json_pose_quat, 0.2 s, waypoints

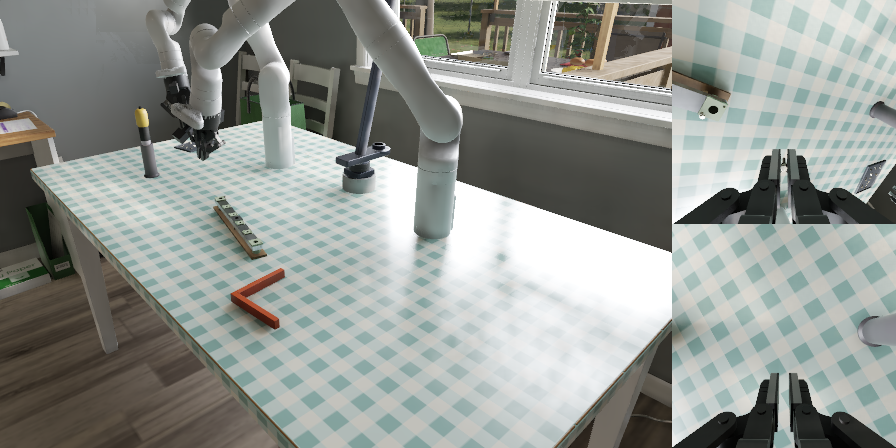R 294 -504 915, 5 32 -95, 85 -51 -13, 8. L 405 -173 922, -7 -44 -89, 32 -86 40, 5. Camera 981 1032 1339, -59 -68 -44, -76 65 -1
{"right": {"position": [0.294, -0.504, 0.915], "rotation": [0.129, -0.862, -0.480, -0.098], "gripper": 0.008}, "left": {"position": [0.405, -0.173, 0.922], "rotation": [0.220, 0.961, 0.149, -0.071], "gripper": 0.005}}

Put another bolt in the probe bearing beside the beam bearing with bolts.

{"right": {"position": [0.274, -0.548, 0.910], "rotation": [0.103, -0.875, -0.467, -0.073], "gripper": 0.009}, "left": {"position": [0.402, -0.163, 0.910], "rotation": [0.199, 0.979, 0.049, -0.018], "gripper": 0.000}}
